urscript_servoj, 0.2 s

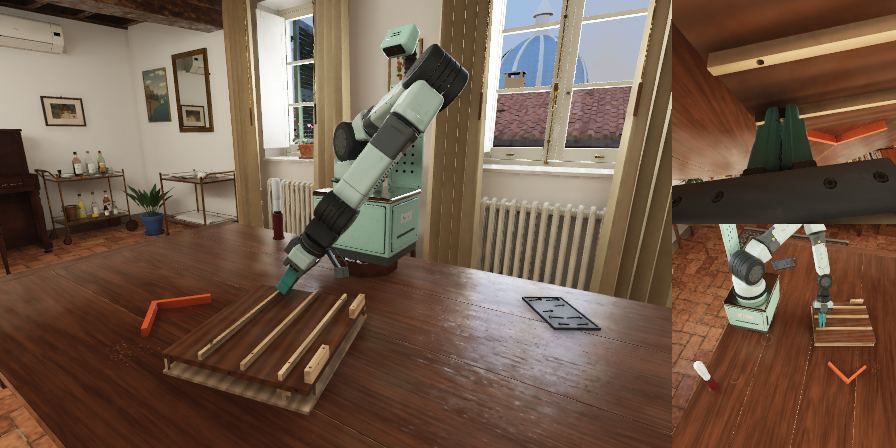R joints -61 66 -42 125 23 13 89, 360 -5 64, 13 -56 -82, 97 23 0, 6. Camera 928 534 406, -80 -55 -24, -57 82 -1
servoj([-1.0650, 1.1452, -0.7309, 2.1804, 0.4010, 0.2254, 1.5530])
rq_move(238)

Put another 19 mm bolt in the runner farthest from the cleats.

servoj([-1.0647, 1.1476, -0.7287, 2.1808, 0.4024, 0.2227, 1.5540])
rq_move(236)
